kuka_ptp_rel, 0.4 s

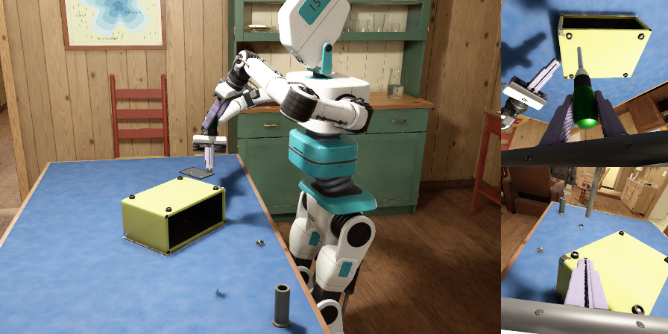R joints 48 68 -69 111 133 -34 101, 444 -112 199, 24 88 -41, 97 -23 8, 2. L joints 107 30 -78 109 91 -78 38, 466 -7 401, 39 -39 -83, 71 70 0, 38. Torso joints 389. Base. Camera 888 1641 829, -31 -89 -33, -95 32 1

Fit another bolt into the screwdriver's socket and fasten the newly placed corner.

R: PTP_REL {A1 -7.23, A2 -12.70, A3 3.37, A4 -3.71, A5 7.63, A6 6.61, A7 -8.56}
R: GRIP(3.4)
L: PTP_REL {A1 -0.03, A2 0.02, A3 -0.02, A4 0.08, A5 -0.06, A6 0.03, A7 0.05}
L: GRIP(0.5)
